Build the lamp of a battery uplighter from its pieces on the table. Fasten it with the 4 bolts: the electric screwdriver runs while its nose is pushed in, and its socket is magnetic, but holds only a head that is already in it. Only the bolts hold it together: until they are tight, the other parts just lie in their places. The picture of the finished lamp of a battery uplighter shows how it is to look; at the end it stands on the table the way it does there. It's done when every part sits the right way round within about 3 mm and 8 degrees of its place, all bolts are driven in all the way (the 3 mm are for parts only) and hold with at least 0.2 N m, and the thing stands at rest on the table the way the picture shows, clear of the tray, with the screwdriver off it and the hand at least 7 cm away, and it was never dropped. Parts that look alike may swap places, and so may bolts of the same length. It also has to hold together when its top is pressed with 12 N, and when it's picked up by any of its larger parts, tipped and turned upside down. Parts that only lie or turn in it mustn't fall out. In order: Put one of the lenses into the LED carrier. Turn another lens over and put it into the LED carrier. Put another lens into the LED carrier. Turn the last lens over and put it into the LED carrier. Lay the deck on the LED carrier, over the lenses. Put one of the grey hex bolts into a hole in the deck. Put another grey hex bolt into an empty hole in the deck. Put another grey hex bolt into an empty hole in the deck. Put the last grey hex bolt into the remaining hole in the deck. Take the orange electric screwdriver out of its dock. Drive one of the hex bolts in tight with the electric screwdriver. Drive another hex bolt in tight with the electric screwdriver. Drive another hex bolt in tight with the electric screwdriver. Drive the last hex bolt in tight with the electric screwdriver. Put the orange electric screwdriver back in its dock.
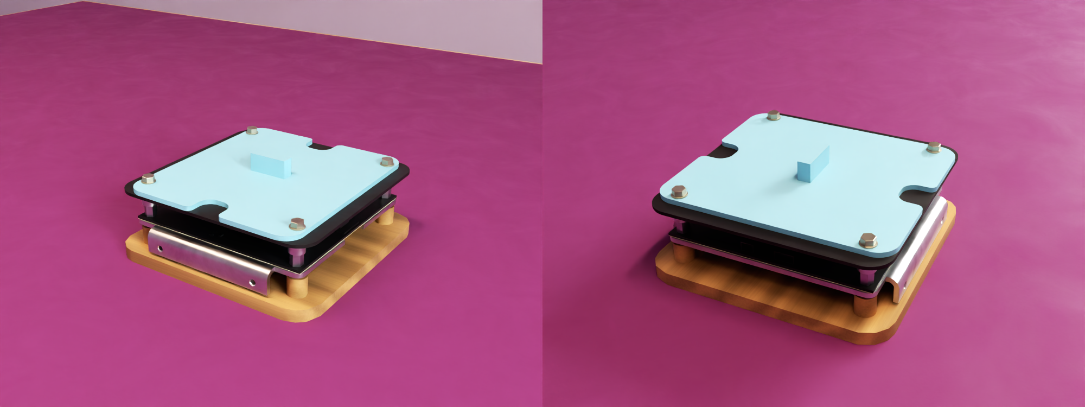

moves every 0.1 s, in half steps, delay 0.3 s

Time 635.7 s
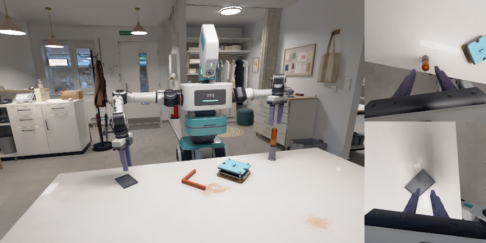C514 R425620480503600503513497599035e404531548 L642577534500600500414500449064e676535595

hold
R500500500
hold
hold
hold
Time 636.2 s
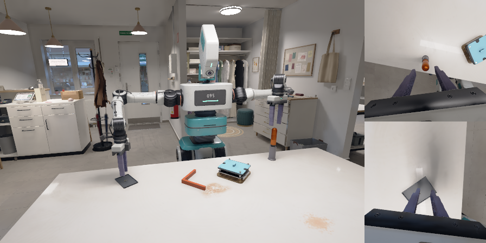C514 R422625480500600501505499600035e404532548 L642577534500600500414500449064e676535595

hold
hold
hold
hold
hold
